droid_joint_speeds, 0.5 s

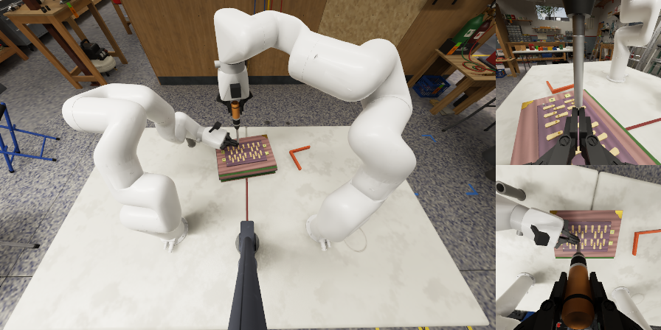R joints 31 12 16 79 -3 90 37, 433 41 373, -1 0 -100, 18 -98 0, 31. L joints 7 24 -3 126 78 90 -151, 438 63 158, -25 -96 -13, -97 26 0, 2. Camera -91 -1 794, 53 -1 -85, -1 -100 0

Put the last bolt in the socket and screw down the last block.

[0.03, -0.01, -0.03, 0.01, 0.00, -0.02, 0.40, 1.00, 0.00, 0.00, 0.00, 0.00, 0.00, 0.00, 0.00, 1.00]
